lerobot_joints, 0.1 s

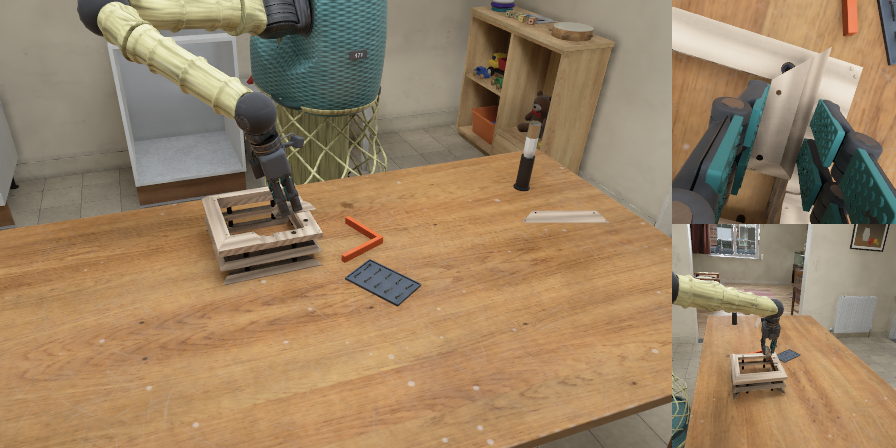R joints 124 71 43 108 -71 -64 -57, 661 -439 156, 2 26 -96, 99 -12 -1, 32. Torso joints 649. Base. Camera 1705 -862 816, -74 39 -54, 46 89 1
{"j1.pos": 123.7, "j2.pos": 71.1, "j3.pos": 42.7, "j4.pos": 107.6, "j5.pos": -70.9, "j6.pos": -64.1, "j7.pos": -56.6, "grip.pos": 29, "t1.pos": 649.0, "forward.pos": 0.0, "left.pos": 0.0, "turn_left.pos": 0.0}

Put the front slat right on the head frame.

{"j1.pos": 122.3, "j2.pos": 71.7, "j3.pos": 44.0, "j4.pos": 107.8, "j5.pos": -72.2, "j6.pos": -63.9, "j7.pos": -56.3, "grip.pos": 26, "t1.pos": 648.6, "forward.pos": 0.0, "left.pos": 0.0, "turn_left.pos": 0.0}
